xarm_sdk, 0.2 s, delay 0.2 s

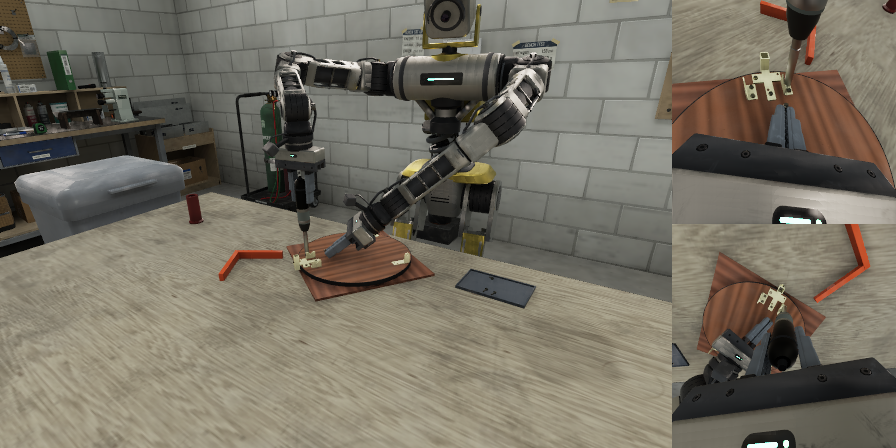R 523 -204 186, -3 -1 -100, 2 -100 1, 31. L 489 -153 34, 35 -70 -62, -90 -44 -1, 2. Base. Camera 1280 329 481, -80 -47 -37, -49 87 -4
right.set_servo_cartesian([522.8, -203.7, 186.3, 179.3, 1.5, 1.4])
right.set_gripper_position(237)
left.set_servo_cartesian([489.0, -152.6, 34.3, -179.4, -51.6, -64.6])
left.set_gripper_position(12)
base.move(0.0, 0.0, 0.0)

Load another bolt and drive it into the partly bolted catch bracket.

right.set_servo_cartesian([530.9, -204.7, 180.4, 180.0, 2.2, 1.4])
right.set_gripper_position(230)
left.set_servo_cartesian([488.0, -151.6, 15.5, -179.9, -49.8, -64.2])
left.set_gripper_position(0)
